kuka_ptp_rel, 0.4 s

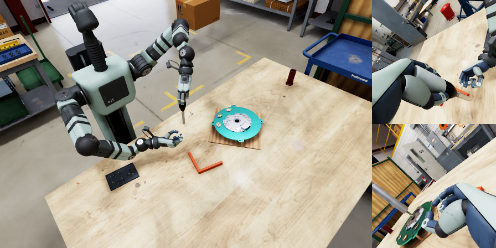R joints 87 13 41 99 -59 28 -9, 486 129 130, -2 99 10, 100 2 -3, 5, tips 14 27 90, 15 53 91, 6 37 62, -8 34 56. L joints 153 51 52 108 44 -33 -61, 470 174 306, 0 -11 -99, -70 71 -8, 27, tips 13 -19 104, 20 -59 105, 6 -59 105, -9 -36 47. Torso joints 630. Base. Camera 1116 -308 983, -55 42 -72, 66 75 -7

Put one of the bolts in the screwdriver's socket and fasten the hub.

R: PTP_REL {A1 13.64, A2 7.09, A3 -4.49, A4 5.08, A5 18.25, A6 -3.41, A7 14.71}
R: GRIP(1.3)
R: SET_thumb({thumb_x -0.4, thumb_y -1.1, thumb_z 0.6})
R: SET_index({index_x -0.2, index_y -0.1, index_z 0.9})
R: SET_middle({middle_x -0.9, middle_y 0.0, middle_z -1.9})
R: SET_ring({ring_x 0.0, ring_y 0.1, ring_z -2.0})
L: PTP_REL {A1 1.11, A2 0.54, A3 -3.11, A4 -4.58, A5 2.06, A6 -2.06, A7 -3.88}
L: GRIP(12.0)
L: SET_thumb({thumb_x 0.3, thumb_y -0.1, thumb_z 1.0})
